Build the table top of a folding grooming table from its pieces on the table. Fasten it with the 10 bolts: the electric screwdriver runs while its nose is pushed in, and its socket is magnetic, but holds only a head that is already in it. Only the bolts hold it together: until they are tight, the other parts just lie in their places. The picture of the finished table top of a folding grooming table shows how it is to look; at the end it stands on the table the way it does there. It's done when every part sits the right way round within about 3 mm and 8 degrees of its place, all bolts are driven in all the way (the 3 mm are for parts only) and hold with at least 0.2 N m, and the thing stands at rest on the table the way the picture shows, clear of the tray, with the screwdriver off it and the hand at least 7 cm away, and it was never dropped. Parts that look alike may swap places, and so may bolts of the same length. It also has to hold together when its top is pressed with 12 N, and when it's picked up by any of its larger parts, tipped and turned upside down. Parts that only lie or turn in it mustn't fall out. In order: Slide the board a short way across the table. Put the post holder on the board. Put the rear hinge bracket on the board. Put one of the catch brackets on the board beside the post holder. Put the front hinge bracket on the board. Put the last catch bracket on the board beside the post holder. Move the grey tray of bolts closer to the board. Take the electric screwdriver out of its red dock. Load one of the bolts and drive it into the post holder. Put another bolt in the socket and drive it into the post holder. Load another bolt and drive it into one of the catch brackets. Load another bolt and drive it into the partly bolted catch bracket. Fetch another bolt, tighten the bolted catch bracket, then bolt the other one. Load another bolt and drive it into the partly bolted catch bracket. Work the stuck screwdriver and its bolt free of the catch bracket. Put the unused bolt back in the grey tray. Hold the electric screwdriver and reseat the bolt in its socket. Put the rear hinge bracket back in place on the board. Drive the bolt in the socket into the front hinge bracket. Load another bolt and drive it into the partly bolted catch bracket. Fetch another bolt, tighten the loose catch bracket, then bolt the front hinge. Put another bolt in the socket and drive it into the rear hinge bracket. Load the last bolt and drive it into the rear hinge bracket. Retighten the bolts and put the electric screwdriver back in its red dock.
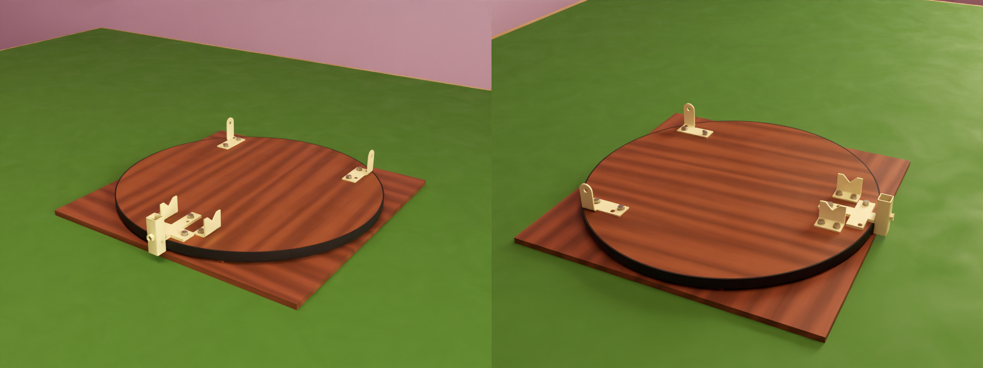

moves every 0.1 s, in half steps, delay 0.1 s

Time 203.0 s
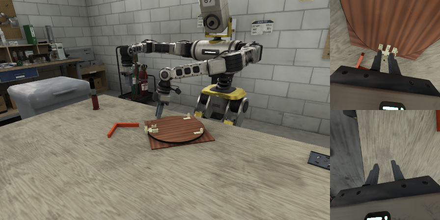C522 R441581559500600500467500406035e468525626 L488601476475597495526501403019e570534463

L582504460508470497500
L590504457509468499508
L591502456509466499500
L590502457509466496509
L587502456509466496500e581490475
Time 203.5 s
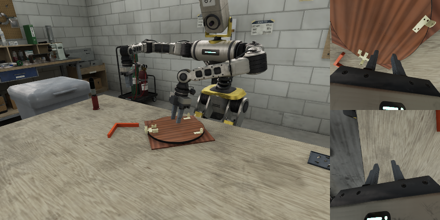C522 R441581559500600500467500406035e468525626 L511602465479598495552508415046e589533451

L587502456508466497509
L588504458508466497500
L589508460508466497509
L589506460508466497500
L589506460505466496508
